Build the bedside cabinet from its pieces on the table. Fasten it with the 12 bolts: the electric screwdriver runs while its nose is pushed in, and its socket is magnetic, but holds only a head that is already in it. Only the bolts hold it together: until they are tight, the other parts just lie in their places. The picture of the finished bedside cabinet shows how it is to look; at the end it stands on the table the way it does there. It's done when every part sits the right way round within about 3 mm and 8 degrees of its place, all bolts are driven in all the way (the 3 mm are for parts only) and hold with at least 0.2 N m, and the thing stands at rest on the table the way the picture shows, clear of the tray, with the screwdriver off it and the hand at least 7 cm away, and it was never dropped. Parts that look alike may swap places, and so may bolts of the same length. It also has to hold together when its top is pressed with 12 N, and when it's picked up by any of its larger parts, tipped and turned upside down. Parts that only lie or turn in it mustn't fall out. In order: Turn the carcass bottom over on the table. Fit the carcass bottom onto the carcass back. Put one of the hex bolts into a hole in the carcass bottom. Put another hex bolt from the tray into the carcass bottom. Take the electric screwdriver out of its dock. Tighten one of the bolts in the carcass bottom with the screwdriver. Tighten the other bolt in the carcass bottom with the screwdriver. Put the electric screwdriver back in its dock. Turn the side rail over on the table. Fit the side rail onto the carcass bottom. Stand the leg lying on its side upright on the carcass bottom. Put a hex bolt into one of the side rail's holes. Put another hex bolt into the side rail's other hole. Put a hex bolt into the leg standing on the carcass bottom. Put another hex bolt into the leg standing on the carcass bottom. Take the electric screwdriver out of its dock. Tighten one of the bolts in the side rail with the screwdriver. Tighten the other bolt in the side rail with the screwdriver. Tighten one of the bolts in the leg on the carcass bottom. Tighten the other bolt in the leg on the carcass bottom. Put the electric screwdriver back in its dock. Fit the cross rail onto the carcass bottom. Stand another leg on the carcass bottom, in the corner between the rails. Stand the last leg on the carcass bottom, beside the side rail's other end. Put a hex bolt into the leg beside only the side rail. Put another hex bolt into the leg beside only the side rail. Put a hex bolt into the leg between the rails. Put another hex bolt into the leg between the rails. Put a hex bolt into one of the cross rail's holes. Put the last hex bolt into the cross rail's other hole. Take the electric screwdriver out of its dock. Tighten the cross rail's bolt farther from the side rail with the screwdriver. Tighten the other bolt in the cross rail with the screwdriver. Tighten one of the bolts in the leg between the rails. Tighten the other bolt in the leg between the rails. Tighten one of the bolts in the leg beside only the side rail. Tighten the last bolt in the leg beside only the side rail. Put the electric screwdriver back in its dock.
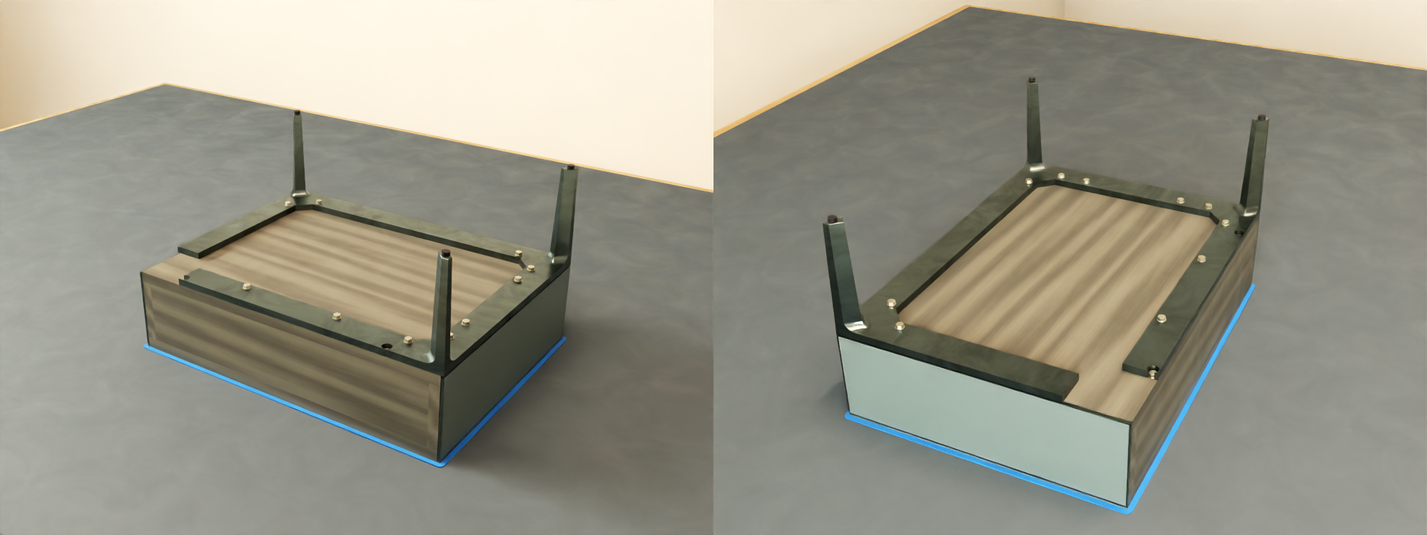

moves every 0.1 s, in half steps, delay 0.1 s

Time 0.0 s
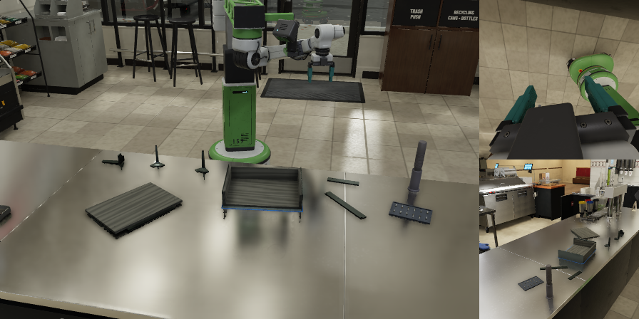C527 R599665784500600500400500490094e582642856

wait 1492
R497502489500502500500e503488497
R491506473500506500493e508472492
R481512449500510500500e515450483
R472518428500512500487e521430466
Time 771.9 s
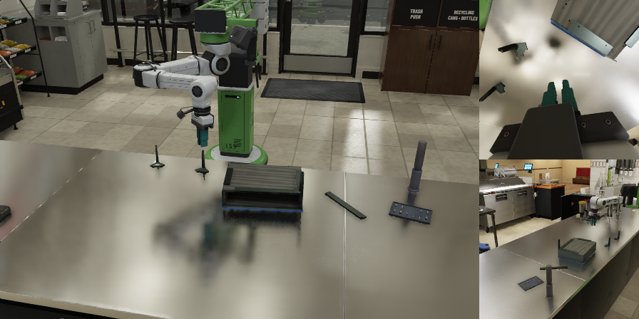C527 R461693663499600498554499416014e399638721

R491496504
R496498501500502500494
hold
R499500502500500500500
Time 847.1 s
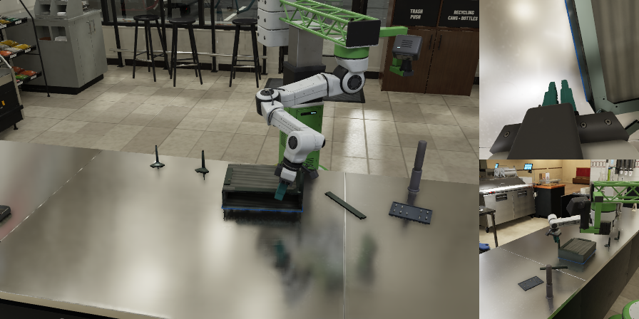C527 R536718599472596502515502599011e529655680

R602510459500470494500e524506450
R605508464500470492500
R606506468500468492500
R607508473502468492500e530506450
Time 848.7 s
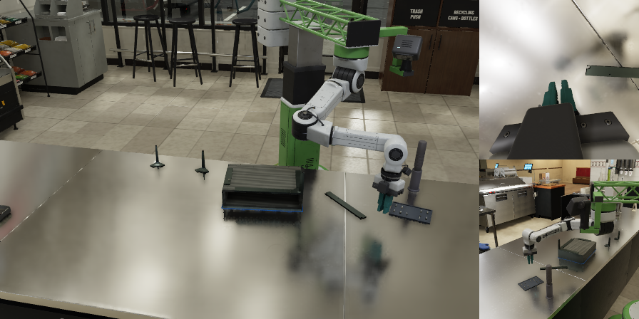C527 R630726589494600494431500572011e562663640

R606510531505472495500
R607510535505472497500e567508466
R600510535505474497500
R587512530505476497500
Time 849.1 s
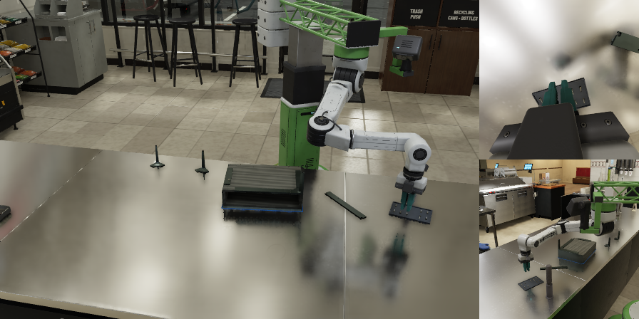C527 R653728595498600497417499556011e576665632

R568518523503482497500e550510484
R541528515501488496500
R517534507
R506530502
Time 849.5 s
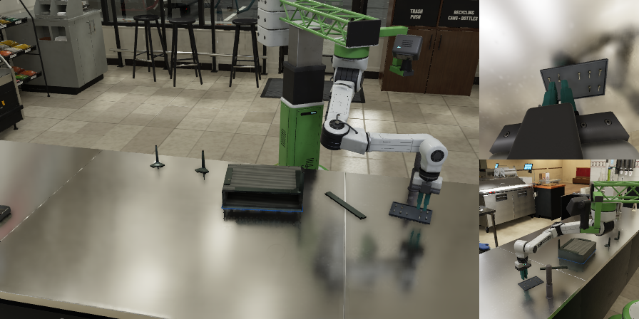C527 R668732601500600500410500543011e587667628

R502520501500500500500
hold
hold
hold
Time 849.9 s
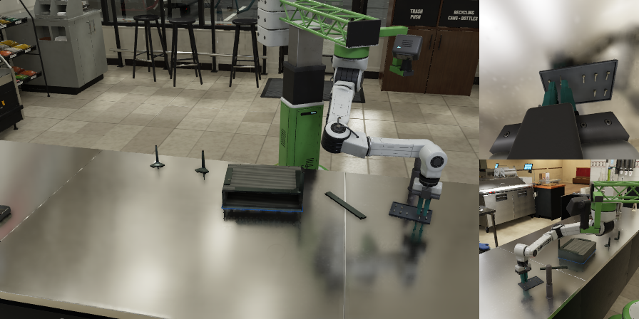C527 R669737601500600500410500543011e588670629

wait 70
R499500502
R497508503500506500500
R495516505502512501500
R495516503502510501500
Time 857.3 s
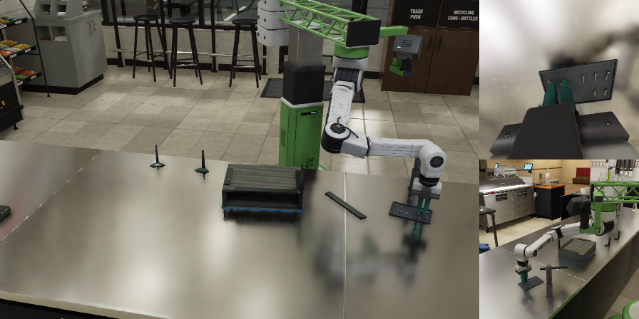C527 R669737601500600500410500544011e587671629

R496514501500506500500
R498512499
R502510501
hold
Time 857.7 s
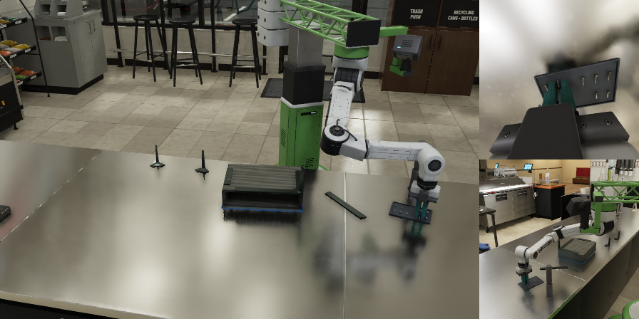C527 R668741601500600501413500549011e587673630

hold
R500500500500500500489
hold
hold
hold
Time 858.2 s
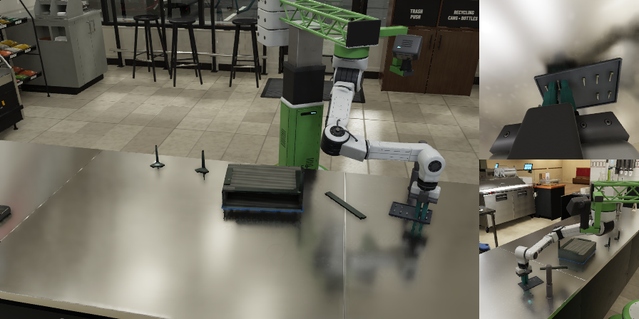C527 R668741601500600500413500549008e588674630

hold
hold
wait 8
R500494500e499490496
R499488502500498500500
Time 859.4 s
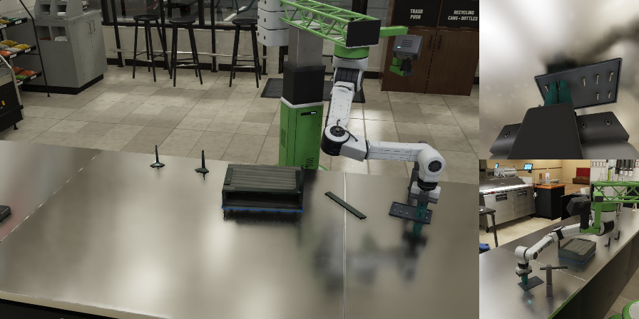C527 R668741601500600500413500549006e588674630

R499486502500488500500
R498492499500478500500
R496496499500464500500
R496496501500450500500
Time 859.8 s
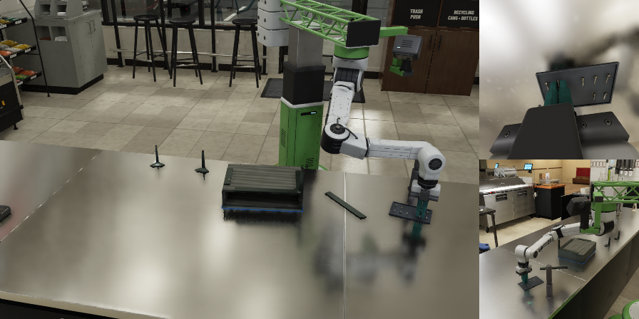C527 R668739601500600500408500538006e587671629

R496498501500442500500e496476493
R496500499500440500500
R496500499500438500500
R498498499500438500500
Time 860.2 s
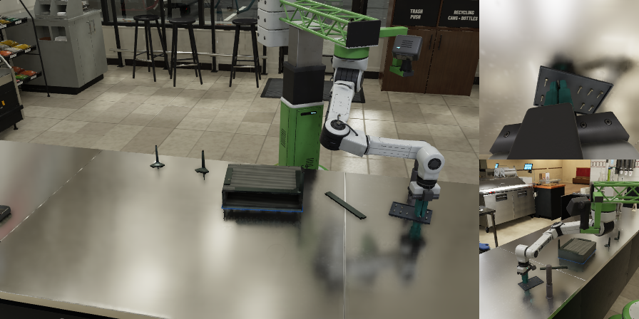C527 R667739601500600500400500496006e586667628

R496498499500438500500e500476494
R496500499500436500500
R497498497500436500500
R498498499500438500500
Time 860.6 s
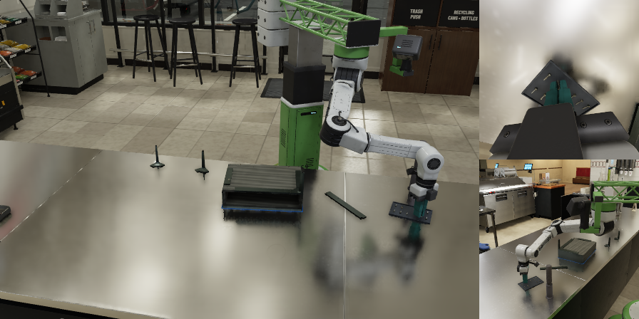C527 R666739601500600500413500450006e586663627

R498498499500438500500e502480494
R498498499500436500500
R499498498500436500500
R499500496500438500500e503480495
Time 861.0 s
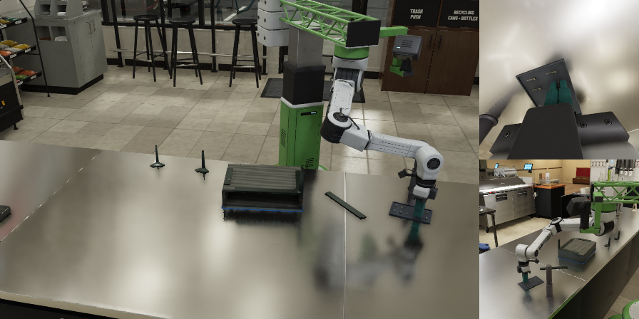C527 R666739601500600500446500416006e586659626

R499500496500438500500
R499498498500438500500
R499500498500436500500
R501500496500436500500e505482495
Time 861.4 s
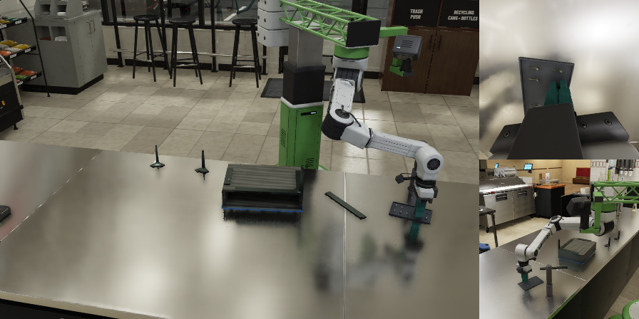C527 R666739600500600499491499400006e587655625

R501500496500438500500
R501498498500438500500
R501498498500436500500
R501498498500436500500e507484496
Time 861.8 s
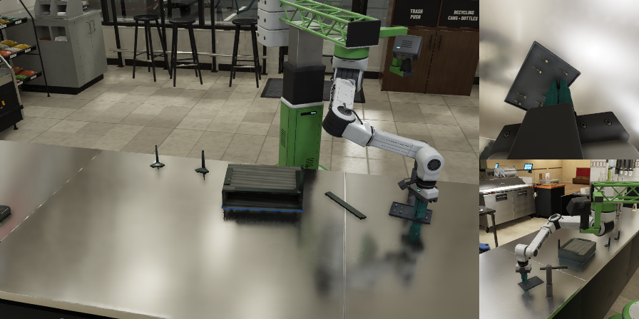C527 R666739599500600500538499407006e588652624

R502500499500438500500
R503500497500440500500
R503500497500446500500
R501498498500456500500e505488497
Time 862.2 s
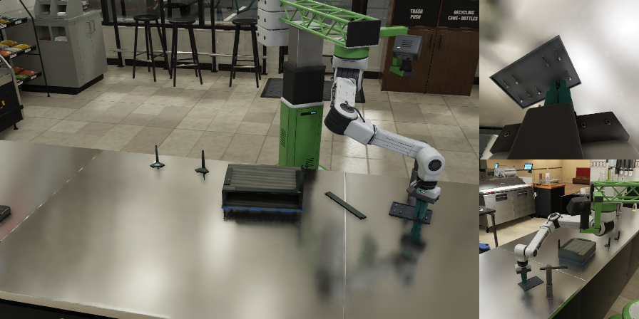C527 R666739599500600500575500434006e589650623

R500502500500472500500
R498506499500486500500
R500510500500494500500
R502510501
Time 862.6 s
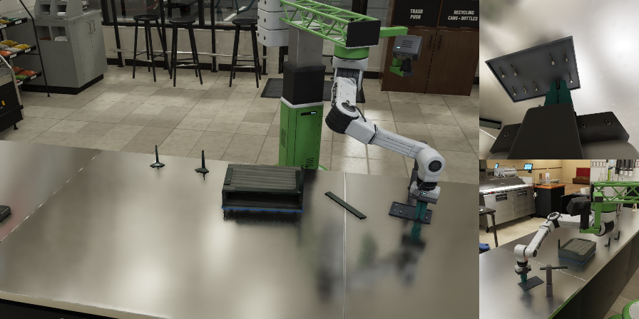C527 R666740598500600500586500449006e590649623

R502508501
hold
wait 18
R500506500501500498514
R500506500501500498505
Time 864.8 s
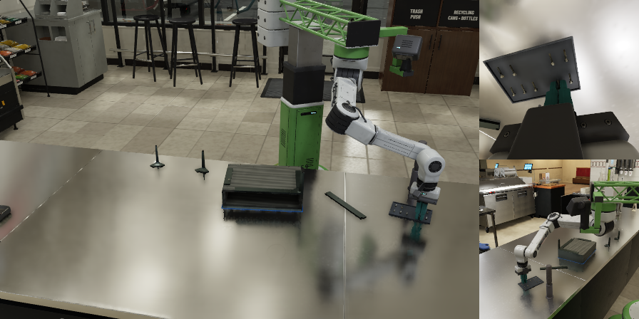C527 R666740598500600499586500449006e591649623

hold
hold
hold
R500496500502502501500
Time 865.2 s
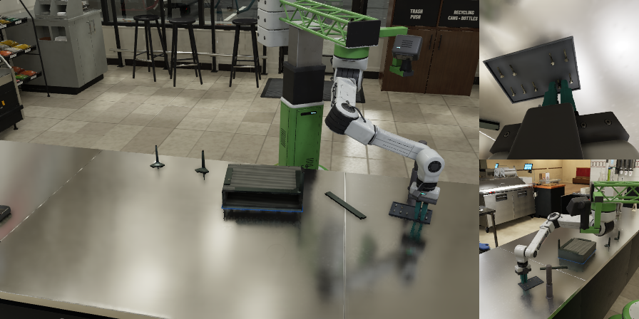C527 R666740598501600499586499449011e590649623

R500482500502504501500
R497478495504520501500
R492488492509540505500e507494498
R490498491512554508500
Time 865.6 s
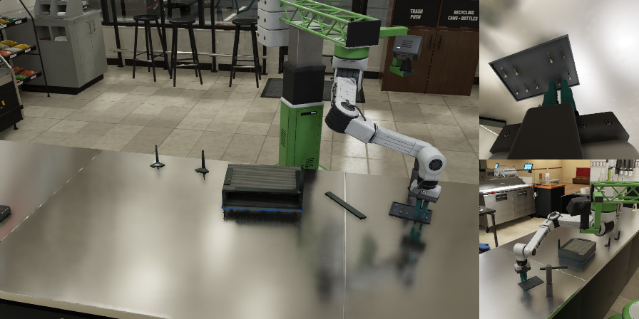C527 R666737598500600502580501440011e590648623

R492498492512558508500
R490500491513560506500
R492498492513562506500e504504499
R489498493514562508500
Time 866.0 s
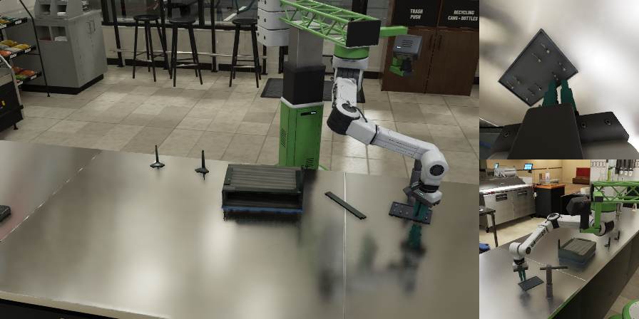C527 R664737596498599513547512412011e591650623

R492498492514560508500
R491500494514560508500e502506501
R493498494514560508500
R495498497516558509500
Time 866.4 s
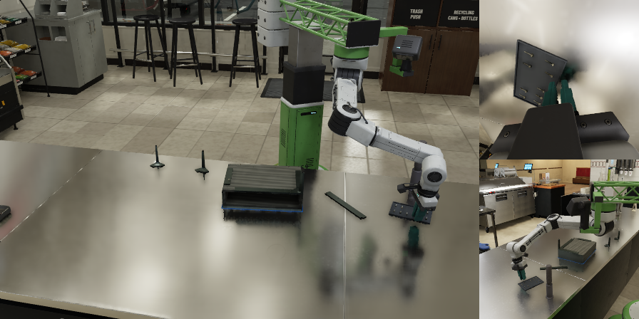C527 R662737594501597524502524403011e592651623

R496498499518558509500e504506499
R496498501520558512500
R498498501520558512500
R499498502522558512500e506506500
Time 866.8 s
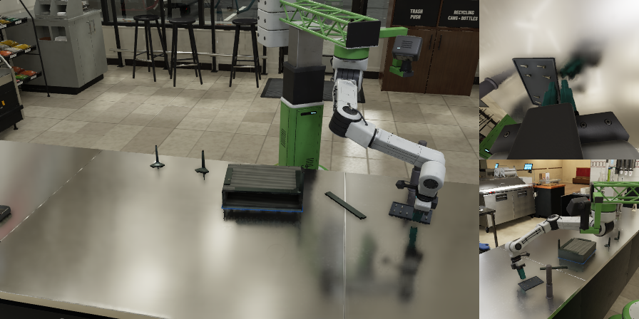C527 R661737594507593536458535416011e593652622

R499498502524556513500
R499498502525556513500
R502498501525556513500
R504496501527554516500e511506499
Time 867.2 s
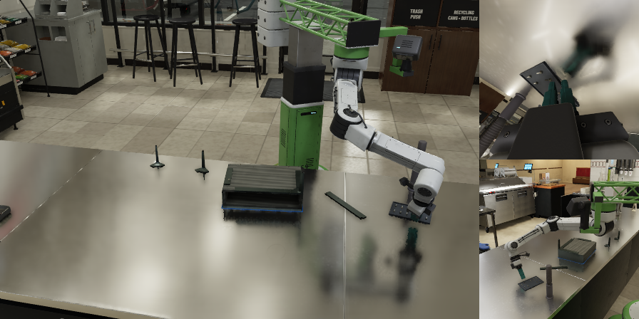C527 R661737594516587547424542449011e594654623

R503494503529552516500
R505492503531552517500
R505492503533550515500
R505490503535548516500e513508499
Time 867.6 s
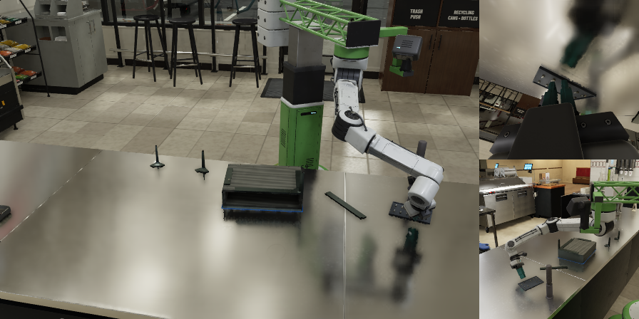C527 R662735595527578557408537493011e596656623

R506486502537548516500
R506482500537546516500
R506484502539546517500
R508484500539544517500
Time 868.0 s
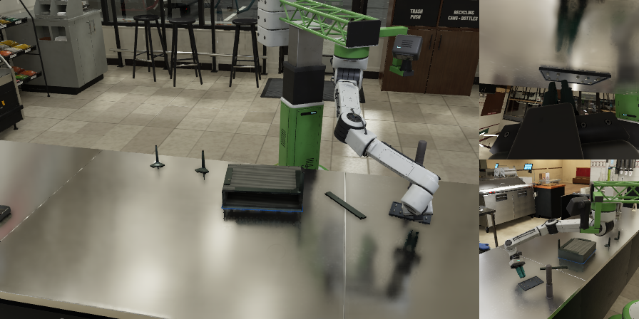C527 R663732595540564565409522535011e598658623

R506486500535540516500
R504498499526530511500e494524507
R501514498515518506500
R500522500508508502500
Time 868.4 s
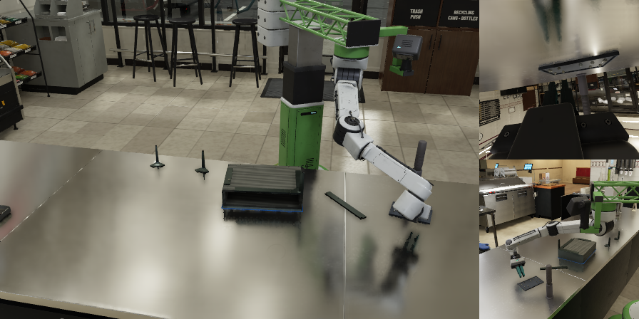C527 R664731595552554567420502560011e598662624

R500516500
R500510500
hold
hold
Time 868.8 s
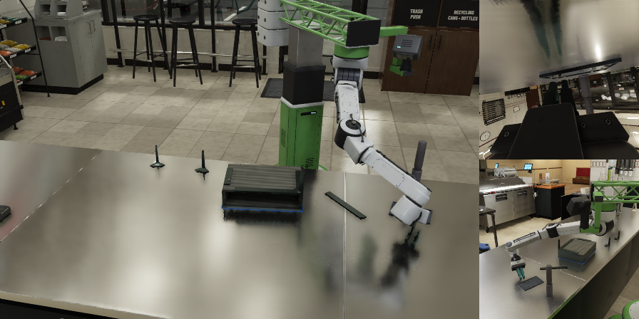C527 R664734595553553567422500562011e599666624

R500500500
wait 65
R501500504
R508504517499498502500
R514508526
R514510525500498500500
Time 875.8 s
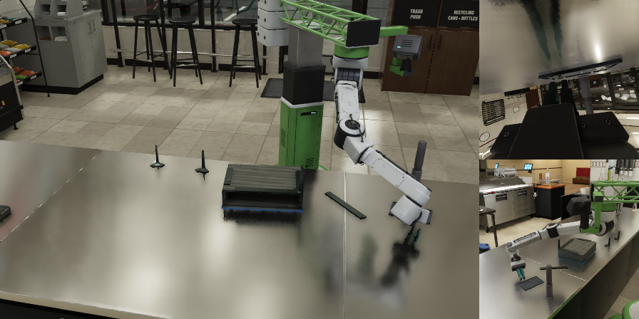C527 R665735596552553567421500562011e598666624

R508512515
R504512507
R503510503
R502506501
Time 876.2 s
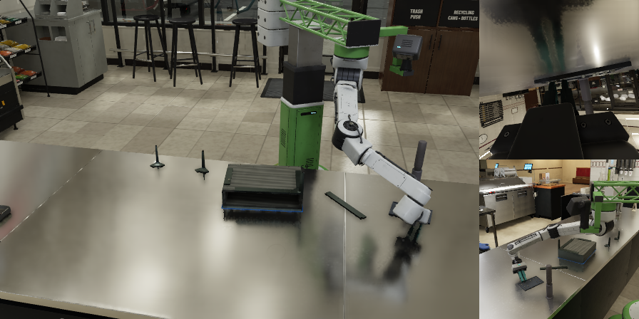C527 R667738600552553567421500561011e597667625

hold
hold
R499500502500500500489
hold
hold
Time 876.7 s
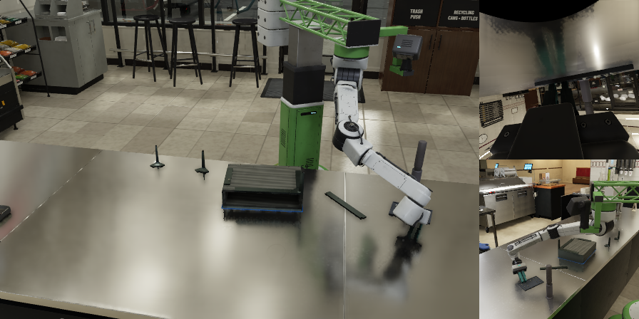C527 R668738600552553567421500561011e598668625

hold
hold
hold
hold
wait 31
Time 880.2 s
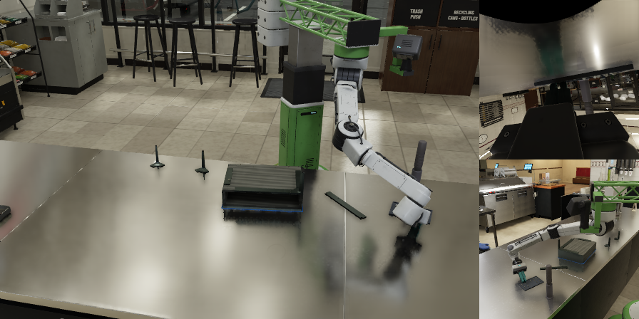C527 R667738600552553567421500561006e598668625

hold
hold
hold
hold
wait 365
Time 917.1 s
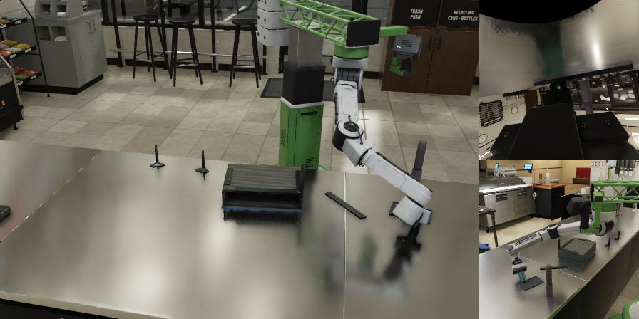C527 R667738600552553567421500561006e598668625

hold
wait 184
R500490500
R497472503
R478458511495502503500e446458500
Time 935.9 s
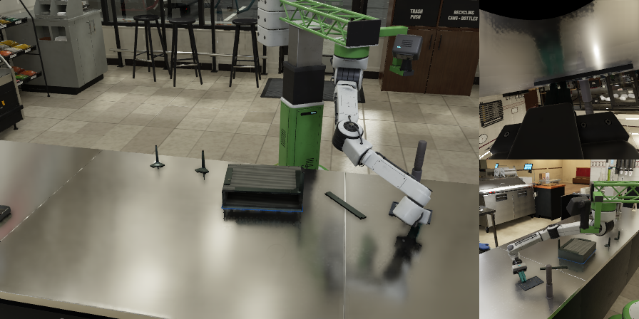C527 R667738600552553567421500561006e597667625

R449456521490506508500
R424456527485508510500
R413456530484510512500
R409456531484510514500e397420543
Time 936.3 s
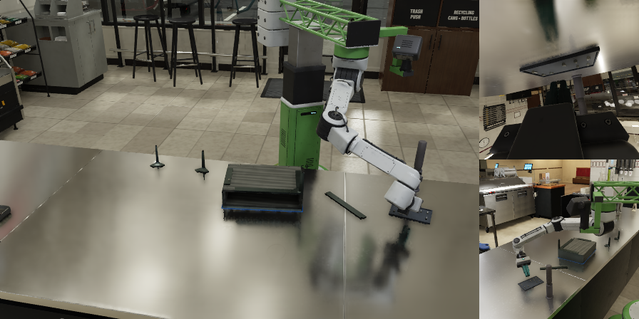C527 R658729604551560561423501564006e579656628

R409458529484510514500
R409460529484510514500
R409460531484510514500e426418561
R409458531484510514500
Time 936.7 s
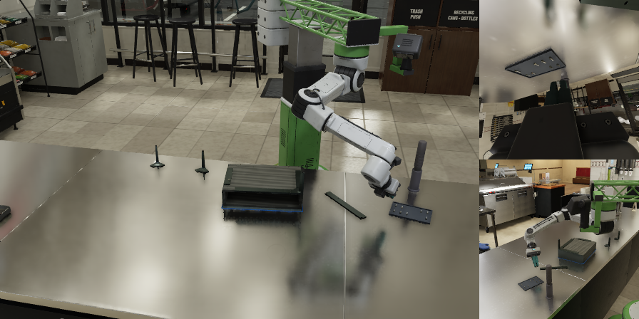C527 R638720610549573549428501570006e558639639

R406462533484510514500
R402470532484510514500e446424577
R400482533485510517500
R399490535485510517500
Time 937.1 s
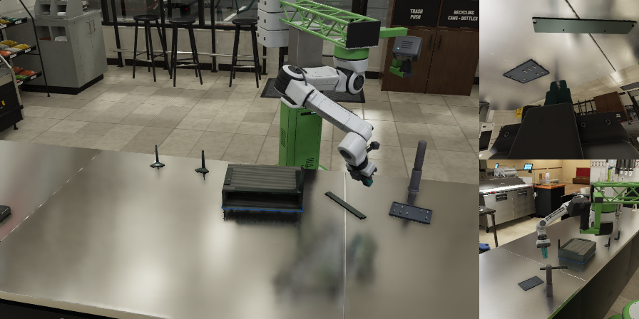C527 R617712617544583534434503575006e544621655

R399496537485512517500e457460590
R397498536485512519500e456478596
R397500536484512521500e454494602
R399502537485510519500e457508605
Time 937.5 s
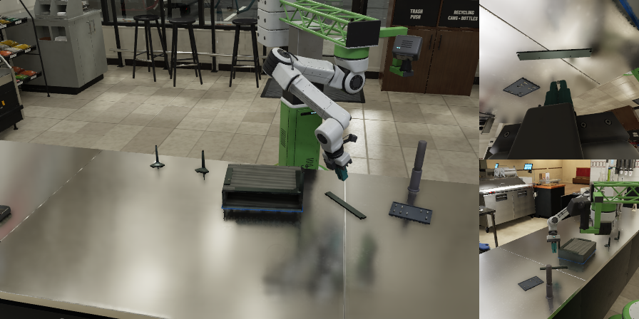C527 R595711625535591521441504580006e535612674

R403506536485510519500e467506601
R399504537486512521500e474510603
R395498536486512521500e481508603
R393498535486512521500
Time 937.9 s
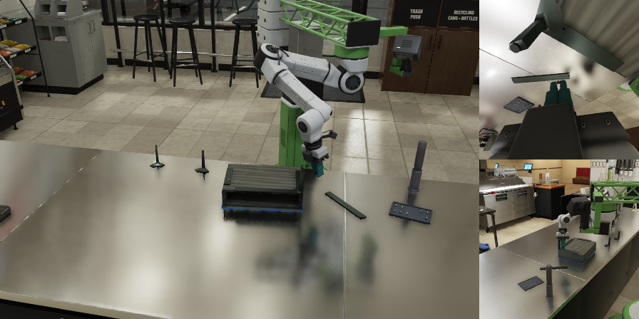C527 R573711633522597507447505585006e527614697

R393500535488512522500
R392502539488512522500e498516593
R390502539488512522500
R392500539488512522500
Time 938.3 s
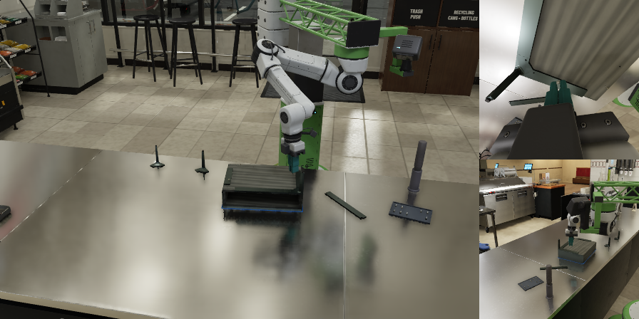C527 R549711641507600496454506588006e526614717

R393496537487512524500
R394496540489512524500
R396496538490512522500
R397496536490512522500e513506551
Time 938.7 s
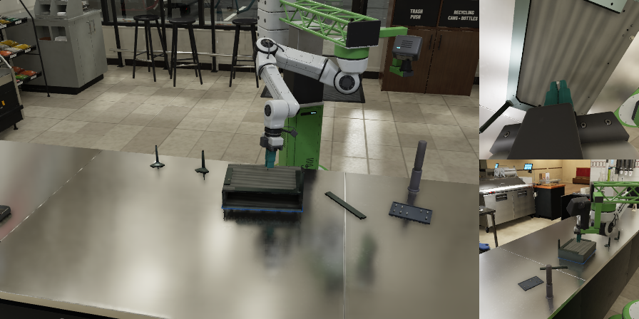C527 R526711649489599488461507592006e528616734

R396498538492512523500
R399500537492510523500
R405502537492510523500
R430512529493508517500e504528530
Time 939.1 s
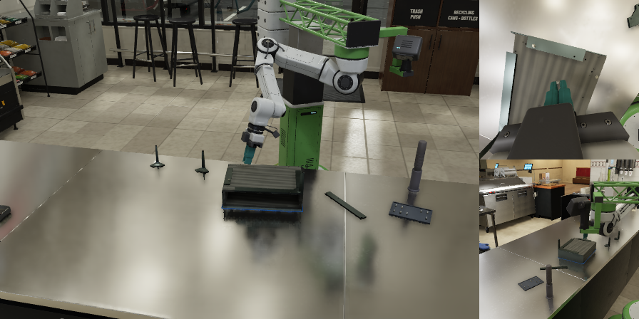C527 R503711657472595483468507594006e530618744

R461524514495504509500
R484528506
R496522501499502502500
R500514500
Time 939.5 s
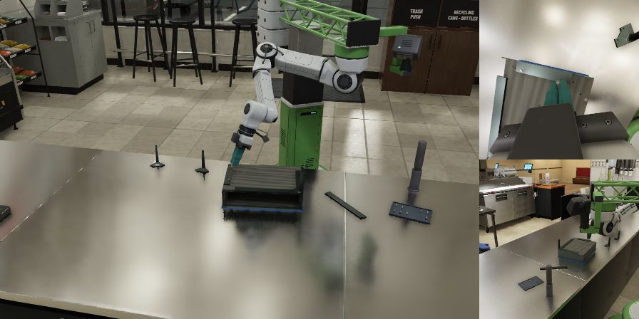C527 R493715661464591481470508595006e530625748

hold
hold
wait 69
R500502500
R499506502
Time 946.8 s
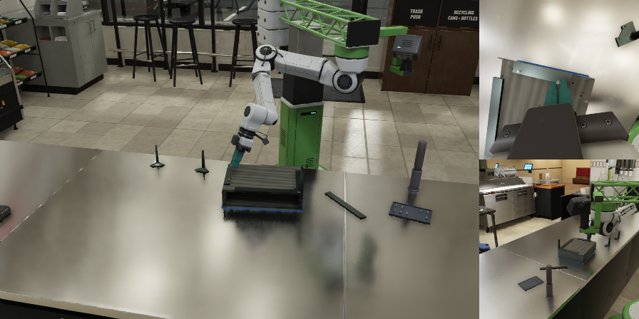C527 R493717661464591481471508595006e530627748

R498510501
R498508501
R500506500
R500504500
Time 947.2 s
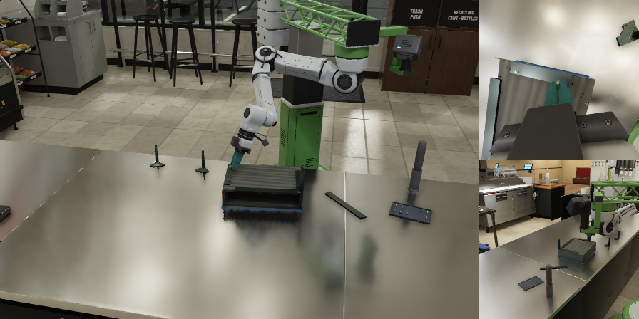C527 R493718661464591481471508595006e530628748

R500504500
R500504500
R500504500
hold
